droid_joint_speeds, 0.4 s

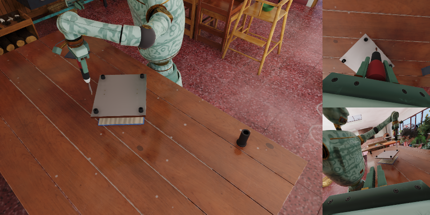R joints 45 60 -23 88 -67 118 -119, 437 -285 273, -26 96 -5, 97 26 0, 8. L joints 129 57 -101 79 -126 132 -12, 538 409 317, 0 -1 -100, 25 -97 1, 37. Torso joints 246. Base. Camera 536 1314 972, -25 -62 -74, -92 38 -1

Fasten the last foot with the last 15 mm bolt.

[0.00, 0.00, 0.00, 0.00, 0.00, 0.00, 0.00, 0.92, -0.03, 0.10, -0.12, -0.35, -0.04, -0.11, -0.41, 1.00, 0.000, 0.000, 0.000, 0.000]
